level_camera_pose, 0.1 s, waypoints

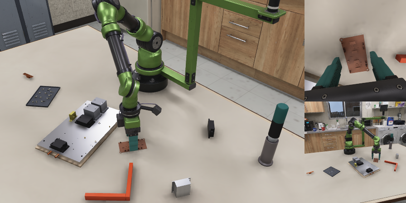R -75 730 768, 0 100 0, 21 0 -98, 65. Camera 757, 0 59 81, 100 0 0
R481682442500600500521500402065

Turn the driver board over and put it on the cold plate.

R482687442500600499521499402065
